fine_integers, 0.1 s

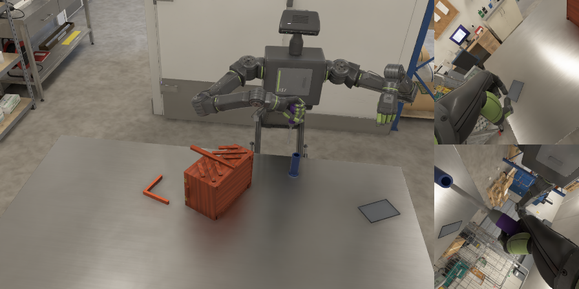R 426 27 1093, 56 78 -26, -83 54 -17, 0, tips 35 62 103, 20 36 71, 6 35 70, -9 32 65, -20 38 55. L 412 330 1077, 0 0 -100, -97 26 0, 0, tips 18 -36 106, 19 -58 108, 7 -44 74, -10 -41 66, -21 -39 60. Base. Camera 1958 -255 2090, -80 -4 -60, -7 100 1
42636,2680,109280,-9949,15828,5366,0,3520,6217,10327,1973,3556,7061,551,3472,6960,-888,3150,6465,-2048,3810,5469,41151,33011,107683,-19126,24920,-1,13,1823,-3580,10583,1857,-5835,10774,662,-4351,7391,-978,-4055,6581,-2097,-3914,5989,0,0,0

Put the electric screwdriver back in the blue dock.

41043,5409,106298,-10445,15392,5888,0,3407,6408,10275,2138,4560,5567,498,4283,5776,-1072,4252,5166,-1965,3819,5509,41134,33098,107743,-19121,24921,7,28,1816,-3557,10582,1867,-5849,10767,658,-4276,7348,-980,-4055,6556,-2078,-3916,6004,9,3,-2
